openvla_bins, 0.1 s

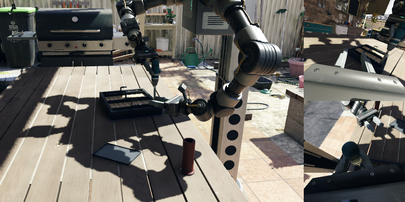R 16 -137 1377, 47 81 -34, -78 20 -60, 36. L 13 -1 1211, -85 -17 50, 53 -29 80, 40. Base. Camera 543, 2 -94 -34

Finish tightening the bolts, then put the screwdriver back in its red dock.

128 128 128 128 128 128 61 128 128 128 128 128 128 94 128 128 128
